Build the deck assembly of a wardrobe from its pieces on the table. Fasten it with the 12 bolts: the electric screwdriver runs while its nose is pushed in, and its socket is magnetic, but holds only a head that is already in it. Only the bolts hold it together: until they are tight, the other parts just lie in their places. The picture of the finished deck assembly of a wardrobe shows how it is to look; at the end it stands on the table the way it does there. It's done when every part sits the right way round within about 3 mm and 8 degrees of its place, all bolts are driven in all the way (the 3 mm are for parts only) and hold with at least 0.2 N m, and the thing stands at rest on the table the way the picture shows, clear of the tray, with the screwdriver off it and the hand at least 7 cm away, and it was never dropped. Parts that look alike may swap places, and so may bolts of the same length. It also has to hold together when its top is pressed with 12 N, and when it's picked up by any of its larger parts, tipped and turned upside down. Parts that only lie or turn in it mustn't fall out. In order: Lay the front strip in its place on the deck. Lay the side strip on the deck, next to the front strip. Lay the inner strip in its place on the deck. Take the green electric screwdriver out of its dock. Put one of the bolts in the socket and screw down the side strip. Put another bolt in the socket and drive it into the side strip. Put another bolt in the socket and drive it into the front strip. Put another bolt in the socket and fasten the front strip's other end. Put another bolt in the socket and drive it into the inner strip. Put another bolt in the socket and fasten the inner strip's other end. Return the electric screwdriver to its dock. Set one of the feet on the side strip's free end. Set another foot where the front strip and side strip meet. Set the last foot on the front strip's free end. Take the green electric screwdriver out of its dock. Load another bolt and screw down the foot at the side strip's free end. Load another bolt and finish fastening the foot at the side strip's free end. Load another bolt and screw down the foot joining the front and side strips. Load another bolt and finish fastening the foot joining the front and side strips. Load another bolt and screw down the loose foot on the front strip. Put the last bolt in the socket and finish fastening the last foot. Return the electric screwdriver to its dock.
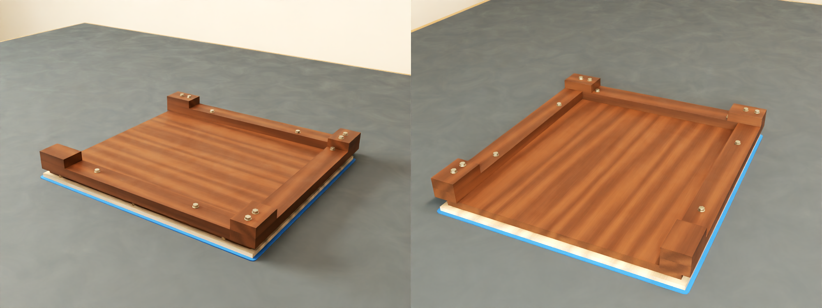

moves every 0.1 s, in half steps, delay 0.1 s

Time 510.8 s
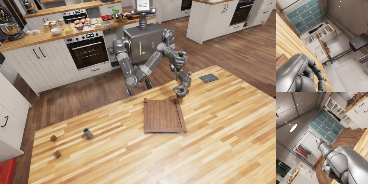C543 R567605417590499457457496410000t566595580i522542573m505541573r489538572l471543575e479653433 L551671422407481468467501594000t517459606i519446607m507455563r490457556l478458551e578693537

R498588499499500502500 L499498497498534499500
R498580499 L501500498500538500500
R497556501 L501500498500536500500
R497534503 L501500498501534498500
R497514503 L500498500501526498500
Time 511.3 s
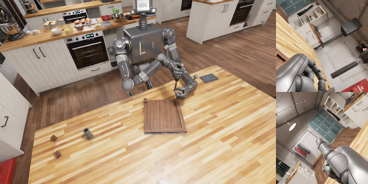C543 R567623416590499457457496410000t566595580i522542573m505541573r489538572l471543575e472663437 L551672422402481495494501600000t517459606i519446607m507455563r490457556l478458551e584689527

L499496502500520500500
hold
L497496501498504499500
hold
L497498501
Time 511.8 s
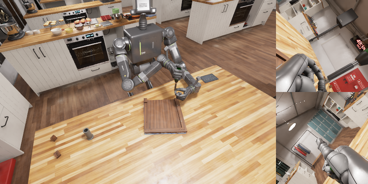C543 R567624416590499457457496410000t566595580i522542573m505541573r489538572l471543575e471664438 L551672423402481506506501600000t517459606i519446607m507455563r490457556l478458551e586686520

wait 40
Lt501494496
hold
hold
hold
hold
R497498501 Li501506497
R497500501
R497502501
R497502501
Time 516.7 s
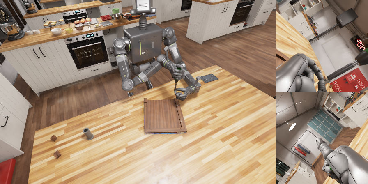C543 R567625416590499457457496410000t566595580i522542573m505541573r489538572l471543575e471664438 L551672423402482506506501600000t518459606i519447607m507455563r490457556l478458551e586686520

R499502502
R499502502
R499502502
R497502501
R497502501
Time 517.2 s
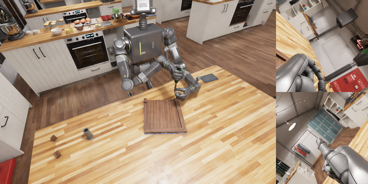C543 R567626416590499457457496410000t566595580i522542573m505541573r489538572l471543575e470665438 L551672423402482506506501600000t518459606i519447607m507455563r490457556l478458551e586686520

hold
R499500502
hold
hold
hold
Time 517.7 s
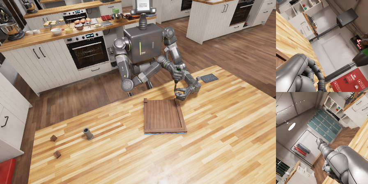C543 R567626416590499457457496410000t566595580i522542573m505541573r489538572l471543575e470665438 L551672423402482506506501600000t517459606i519446608m507455563r490457556l478458551e586686520

hold
hold
hold
R497498503498500499500e518568566
hold
hold
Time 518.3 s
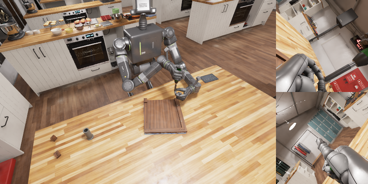C543 R567626416590499457457495410000t566595580i522542573m505541573r489538571l471543575e471668441 L551672422402482506506501600000t517459606i519446608m507455563r490457556l478458551e586686520

R497494501
hold
hold
hold
hold
hold
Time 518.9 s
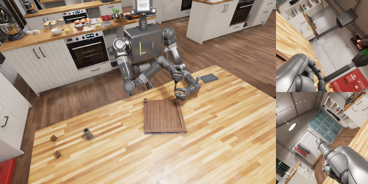C543 R567627416590499457457495410000t566595580i522542573m505541573r489538571l471543575e472674446 L551672423402482506506501600000t517459606i519447607m507455563r490457556l478458551e586686520

hold
hold
hold
hold
hold
Li501506496
hold
hold
Lt501494497
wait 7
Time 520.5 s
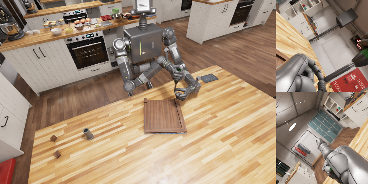C543 R567627416590499457457495410000t566595580i522542573m505541573r489538571l471543575e472674446 L551672423402482506506501600000t517459606i519447607m507455563r490457556l478458551e586686520

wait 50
Lt501496498i501504498
Lt500499499i500501499
Lt500501500i500499500
R499496502 Lt500502500i500498500
Lt500503500i500498500
Lt500503500i500497500
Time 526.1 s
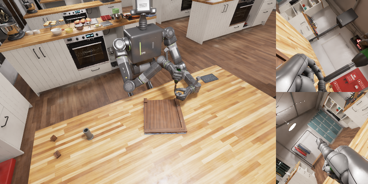C543 R567626416590498457457495410000t566595580i522542573m505541573r489538571l471543575e472674446 L551672423402482506506501600000t518460606i519446607m507455563r490457556l478458551e586686520

Lt500506501i499494500m500501504r500501502l500501501
Lm500502507r500502506l501502505
Lt500505500m500502508r500501504l500502504
Lt500502500m500500506r500503504l501503504
L499498502i500499500m500499505r500502504l501502503
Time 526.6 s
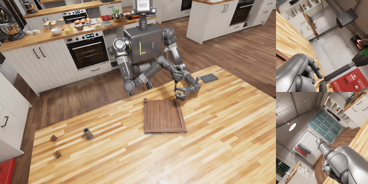C543 R567626416590498457457495410000t566595580i522542573m505541573r489538571l471543575e472674446 L551672423402482506506501600003t517466606i518439607m507457569r490459560l479460555e586686520

Lm500500502l501501503
R497496501 L504500502m500500502
R497494501 L513502500r500500502
R498490499 L525504498501500498500l500500501
R500488496 L531506494503502493500r500499501
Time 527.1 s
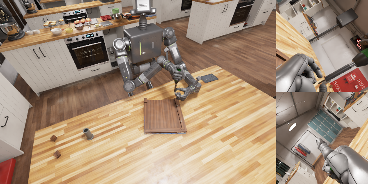C543 R567626416590498457457495410000t566595580i522542573m505541573r489538571l471543575e472674446 L552672423402482506506501600005t517467606i518438608m507457574r490461565l479462558e586686520

R500490485 L532508493506504487500r500499501l500499501
R500504467 L523510489508506477500
R500518447 L516512485512506470500
R500534428502502501500 L508514484514506465500
R502542415500504500500 L506516483515506463500
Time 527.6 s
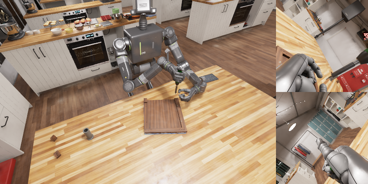C543 R568627410590499457457495410000t566595580i522542573m505541573r489538571l471543575e471673445 L559675420401494509509495599005t517467606i518438608m507457574r490460566l479461559e593681516

R501548408e475492486 L506516483516508461500
R502548409 L507514481515508463500
R501550408500502500500 L506516483515508463500
R502552409 L504516482515508463500
R501552408501504503500 L504516482514508460500
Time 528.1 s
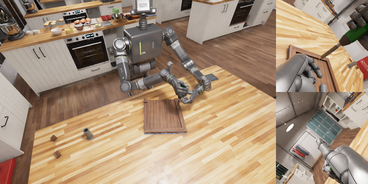C543 R569638389589498455455495411000t566595580i522542573m505541573r489538571l471543575e466671442 L561681416404522516511480597005t517467606i518438608m507457574r490460566l479461559e600672509

R500550410 L504514482513508462500
R500552419500504500500e513486491 L504516482515508463500e510452458
R501552430500502500500 L504514482515508463500
R499550453 L504512482514506465500
R497542472 L500510485512506468500
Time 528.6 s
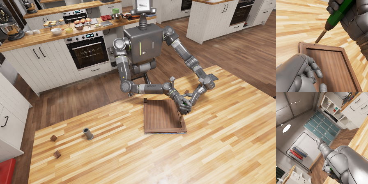C543 R569652368588498453453495412000t566595580i522542573m505541573r489538571l471543575e468669441 L562686412416548526509465593005t517467606i518438608m507457574r490460566l479461559e603661500

R498530490 L501508489509504476500
R499518497 L501504494506504483500
L501502498502502490500
hold
hold
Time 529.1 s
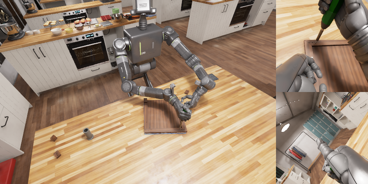C543 R569659364588498453453495412000t566595580i522542573m505541573r489538571l471543575e470670442 L563689409427560533505457590005t517467606i518438608m507457574r490460566l479461559e602655493

hold
hold
hold
hold
hold
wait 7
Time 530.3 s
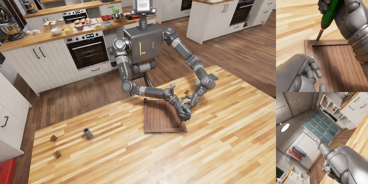C543 R569659364588498453453495412000t566595580i522542573m505541573r489538571l471543575e470670442 L563689409427560533505457590005t517467606i518438608m507457574r490460566l479461559e602655493

hold
hold
hold
hold
hold
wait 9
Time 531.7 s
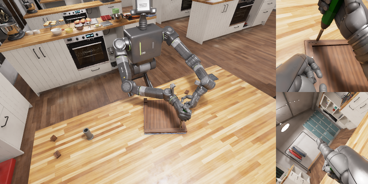C543 R569659364588498453453495412000t566595580i522542573m505541573r489538571l471543575e470670442 L563689409427560533505457590005t517467606i518438608m507457574r490460566l479461559e602655493

hold
hold
hold
hold
hold
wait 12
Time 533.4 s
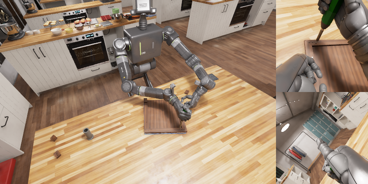C543 R569659364588498453453495412000t566595580i522542573m505541573r489538571l471543575e470670442 L563689409427560533505457590005t517467606i518438608m507457574r490460566l479461559e602655493

hold
hold
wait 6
R497498503
hold
hold
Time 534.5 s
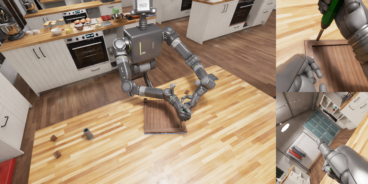C543 R569659364588498453453495412000t566595580i522542573m505541573r489538571l471543575e470670442 L563689409427560533505457590005t517467606i518438608m507457574r490460566l479461559e602655493

R497500501
R497504501
R497506501
R499504502
R499502502
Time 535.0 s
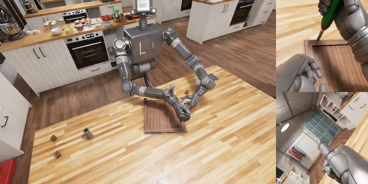C543 R569661364588498453453495412000t566595580i522542573m505541573r489538571l471543575e469670442 L563689409427560533505457590005t517467606i518438608m507457574r490460566l479461559e602655493

R499504502
R499504502
R499506502
R499508502
R499508502
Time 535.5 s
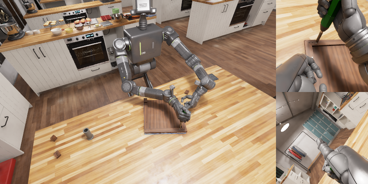C543 R569662364588498453453495412000t566595580i522542573m505541573r489538571l471543575e470671443 L563689409427560533505457590005t517467606i518438608m507457574r490460566l479461559e602655493

R499508502
R499508502
R498508504
R497496501
hold
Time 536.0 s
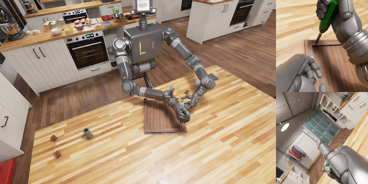C543 R569664364588498453453495412000t566595580i522542573m505541573r489538571l471543575e470671443 L563689409427560533505457590005t517467606i518438608m507457574r490460566l479461559e602655493

hold
hold
hold
hold
hold
hold
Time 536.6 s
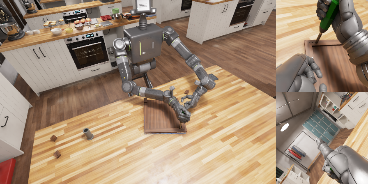C543 R569664364588498453453495412000t566595580i522542573m505541573r489538571l471543574e470671443 L563689409427560533505457590005t517467606i518438608m507457574r490460566l479461559e602655493

hold
hold
hold
hold
hold
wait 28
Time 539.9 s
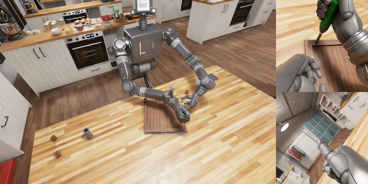C543 R569664364588498453453495412000t566595580i522542573m505541573r489538571l471543574e470671443 L563689409427560533505457590005t517467606i518438608m507457574r490460566l479461559e602655493

Lt500499500i500501500
R499498502 L504498511501496498500
R499502502 L513500519503492495500t500496498i500504498m500500498r500500498l500500499
R498504504 L533504539505484489500t501494497i501506497m500500497r500500497l500500497
R498506504 L547504557507476485500t501494497i501506497m500500497
L560504570508470484500i501504499m500500497r500500497
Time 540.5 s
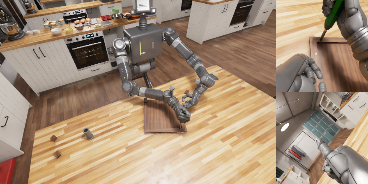C543 R569664364588498453453495412000t566595580i522542573m505541573r489538571l471543575e470671443 L567690413428563529496455589000t518463604i519443605m507457571r490460564l479461557e605657498

R499508502 L565504574508466482500t499504503i499496503m500500502r500500502l500500502
L567506575511464481500l500500502
L567508575511466481500m499499503r500500502
R496506500 L566506577511466481500m499500502r500500501l500500502
L564504576511466481500t500501500l500500501
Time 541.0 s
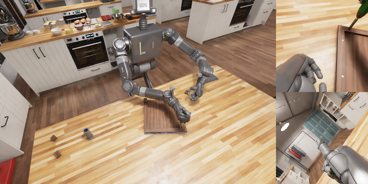C543 R569665364588499453453494412000t566595580i522542573m505541573r489538571l471543575e470671443 L583692430432572514465452580002t517465607i518440608m506456573r490460565l479461558e619658518

R496506500 L563504578512466479500m500500501
L562506577512466479500
L562508577511466481500e529468575
R496506500 L562508575511466481500
L562508575509466480500
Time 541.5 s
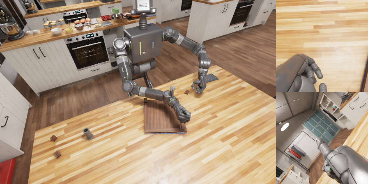C543 R569665364588499453453494412000t566595580i522542573m505541573r489538571l471543575e470671443 L599694448443582502436454561003t517466606i518439608m506457574r490460566l479461559e627653537

R496508500 L561508572510466478500
L561508572512466479500
L560508570511466481500
L560510571511466481500
L561508574510464478500
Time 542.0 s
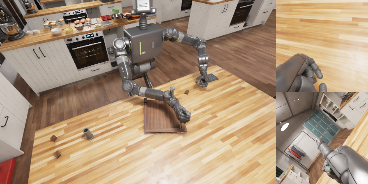C543 R569665364588499453453494412000t566595580i522542573m505541573r489538571l471543575e470671443 L615697465457590495415462537003t517466606i518439608m506457574r490460566l479461559e631645553

R496508500 L562508577512464479500
L562506575511466481500
L565506574511466481500
L567506575510466478500
L565508574512464479500
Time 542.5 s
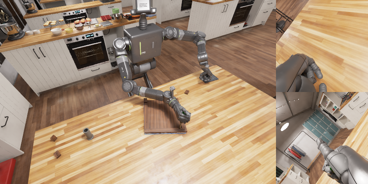C543 R569665364588499453453494412000t566595580i522542573m505541573r489538571l471543575e470671443 L631699482475597493403475507003t517466606i518439608m506457574r490460566l479461559e632637564

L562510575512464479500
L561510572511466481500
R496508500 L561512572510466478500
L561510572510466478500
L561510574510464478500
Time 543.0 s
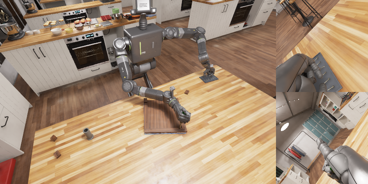C543 R569665364588499453453494412000t566595580i522542573m505541573r489538571l471543575e470671444 L648703500493600496403493477003t517466606i518439608m506457574r490460566l479461559e632630571

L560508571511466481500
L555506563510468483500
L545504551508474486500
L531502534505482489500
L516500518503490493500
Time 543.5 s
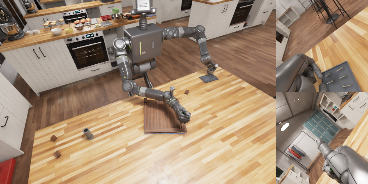C543 R569666364588499453453494412000t566595580i522542573m505541573r489538571l471543575e470671444 L661705515507600504412508454003t517466606i518439608m506457574r490460566l479461559e632627573

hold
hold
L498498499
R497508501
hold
